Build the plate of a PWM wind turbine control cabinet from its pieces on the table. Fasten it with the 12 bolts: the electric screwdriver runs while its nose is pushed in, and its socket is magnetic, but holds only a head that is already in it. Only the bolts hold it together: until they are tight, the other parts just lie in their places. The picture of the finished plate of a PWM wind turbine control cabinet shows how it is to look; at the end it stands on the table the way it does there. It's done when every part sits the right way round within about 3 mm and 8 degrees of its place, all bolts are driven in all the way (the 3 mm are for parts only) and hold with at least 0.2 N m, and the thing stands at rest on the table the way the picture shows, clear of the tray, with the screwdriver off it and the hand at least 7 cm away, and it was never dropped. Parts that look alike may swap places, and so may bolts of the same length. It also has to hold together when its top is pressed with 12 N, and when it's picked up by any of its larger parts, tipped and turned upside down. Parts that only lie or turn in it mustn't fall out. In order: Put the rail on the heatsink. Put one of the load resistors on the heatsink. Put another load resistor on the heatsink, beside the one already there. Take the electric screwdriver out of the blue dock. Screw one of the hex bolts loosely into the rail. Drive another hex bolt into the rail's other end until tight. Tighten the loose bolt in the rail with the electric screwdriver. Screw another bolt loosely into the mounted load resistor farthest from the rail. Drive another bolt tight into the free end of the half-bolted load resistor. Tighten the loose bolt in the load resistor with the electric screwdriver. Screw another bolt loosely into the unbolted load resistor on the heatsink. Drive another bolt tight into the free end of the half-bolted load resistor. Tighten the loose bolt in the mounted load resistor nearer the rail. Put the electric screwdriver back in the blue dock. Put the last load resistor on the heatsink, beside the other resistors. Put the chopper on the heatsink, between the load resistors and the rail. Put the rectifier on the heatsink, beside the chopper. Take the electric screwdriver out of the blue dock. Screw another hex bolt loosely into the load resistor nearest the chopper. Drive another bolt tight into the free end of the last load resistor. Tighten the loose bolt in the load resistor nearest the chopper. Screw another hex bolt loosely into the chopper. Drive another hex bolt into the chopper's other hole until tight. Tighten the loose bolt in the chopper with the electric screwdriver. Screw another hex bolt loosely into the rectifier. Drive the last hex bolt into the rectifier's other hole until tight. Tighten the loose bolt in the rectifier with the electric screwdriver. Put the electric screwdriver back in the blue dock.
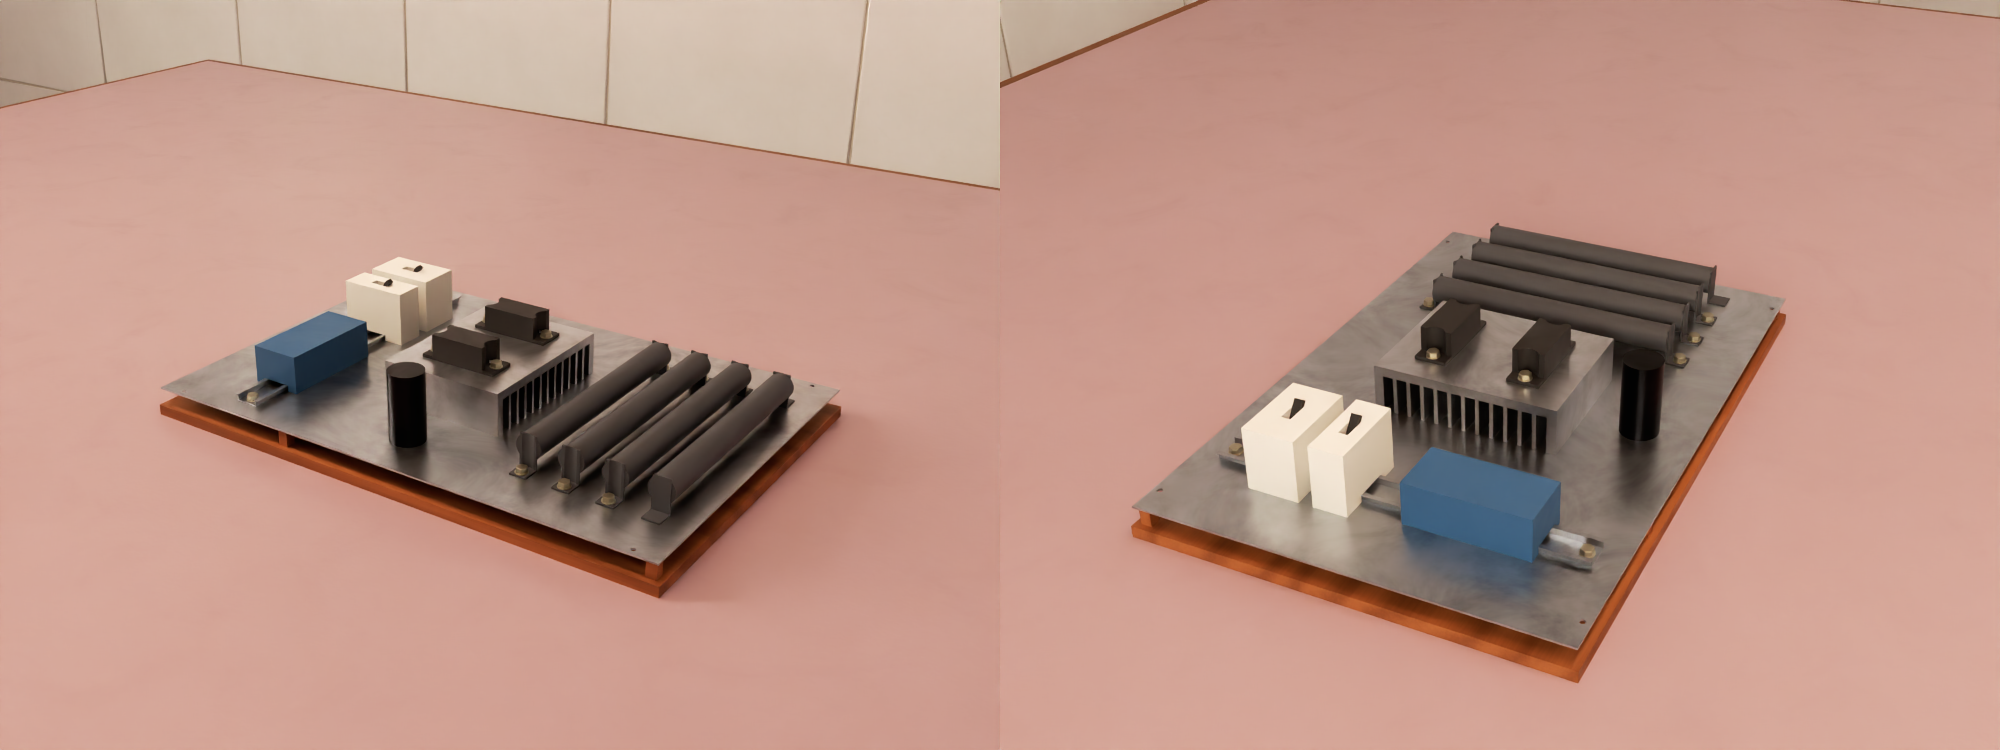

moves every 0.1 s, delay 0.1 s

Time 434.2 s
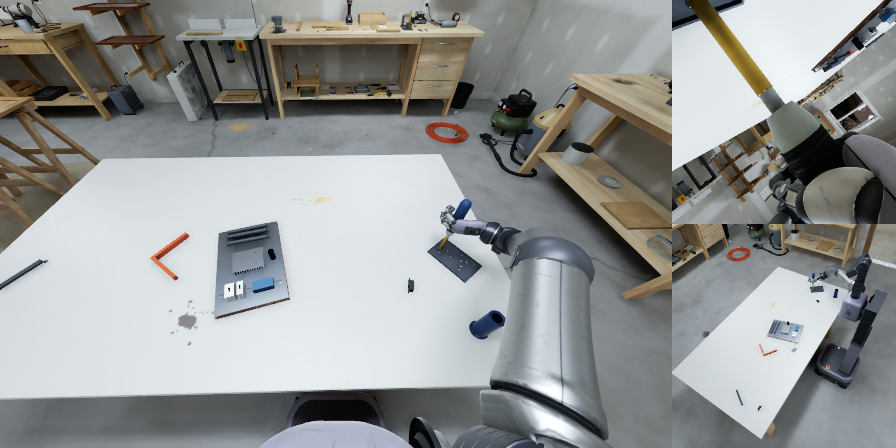C550 R592637375490507599402518489000t514555598i517560605m504532602r490544600e580579294 E500550

hold
hold
hold
hold
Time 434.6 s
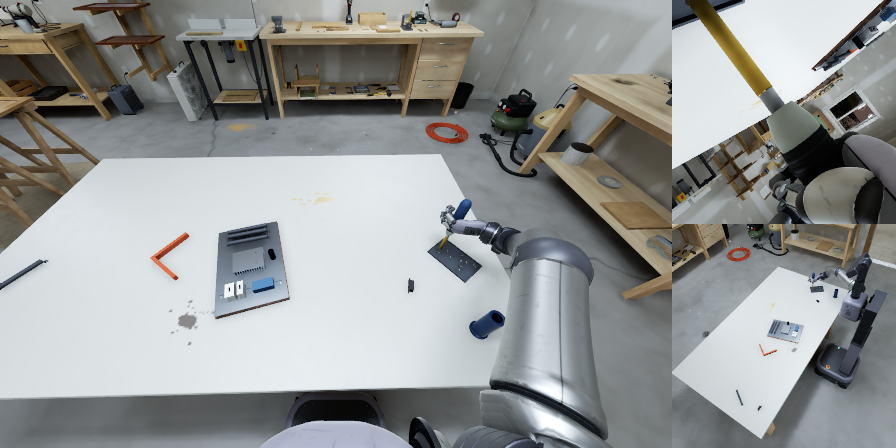C550 R593637375490507599402518489000t514555598i517560605m504532602r490544600e580580294 E500550

Rr500500501
hold
Rr500501501
Rr500503501
hold
Rr500501500
Rr500499499
R499499500r500498499
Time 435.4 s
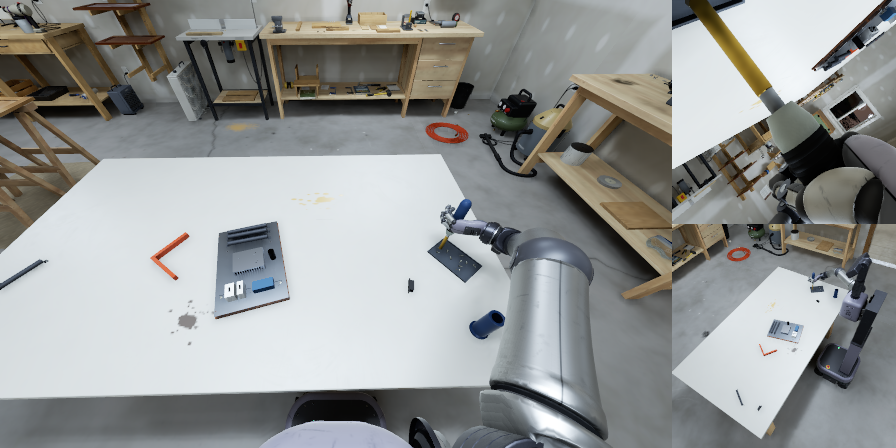C550 R593637375490507599402518489000t514555598i517560605m504532602r490547602e580580294 E500550

R499500500r500497499
R499501500
R499502499r500499500
R499502499r500502501
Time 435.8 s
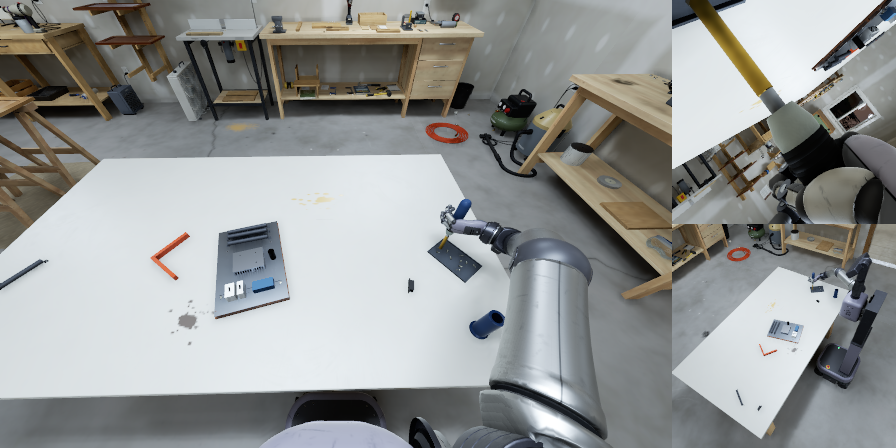C550 R593637376490507599402518489000t514555598i517560605m504532602r490544601e580580294 E500550

R499502499500501500500r500503501
R500501499500504500500
R502501499500509500500r500500499
R504501499500516500500m500497499r500497499
